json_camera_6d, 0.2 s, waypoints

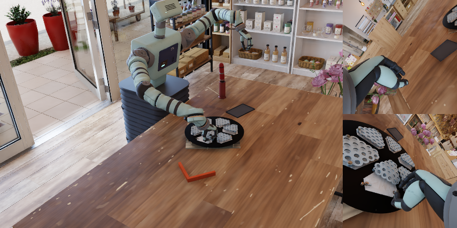R 193 133 1745, 3 89 46, 86 -26 44, 7, tips 14 25 90, 15 54 91, 6 36 62. L 457 -403 2150, 7 87 48, -68 -31 67, 10, tips 13 -27 105, 18 -51 105, 3 -50 105. Base. Camera 1007, -7 -87 -48
{"right": {"position": [0.193, 0.133, 1.745], "rotation": [-0.511, -0.384, 0.769, 0.859, -0.263, 0.440], "gripper": 0.007, "thumb": [0.014, 0.025, 0.090], "index": [0.015, 0.054, 0.091], "middle": [0.006, 0.036, 0.062]}, "left": {"position": [0.457, -0.403, 2.150], "rotation": [-0.732, 0.375, -0.569, -0.677, -0.313, 0.666], "gripper": 0.010, "thumb": [0.013, -0.027, 0.105], "index": [0.018, -0.051, 0.105], "middle": [0.003, -0.050, 0.105]}, "base": [0.000, 0.000, 0.000]}

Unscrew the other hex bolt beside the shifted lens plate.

{"right": {"position": [0.192, 0.133, 1.744], "rotation": [-0.269, -0.449, 0.852, 0.963, -0.152, 0.224], "gripper": 0.007, "thumb": [0.014, 0.025, 0.090], "index": [0.015, 0.054, 0.091], "middle": [0.006, 0.037, 0.062]}, "left": {"position": [0.457, -0.403, 2.150], "rotation": [-0.732, 0.374, -0.569, -0.677, -0.312, 0.666], "gripper": 0.010, "thumb": [0.013, -0.028, 0.105], "index": [0.018, -0.051, 0.105], "middle": [0.003, -0.050, 0.105]}, "base": [0.000, 0.000, 0.000]}
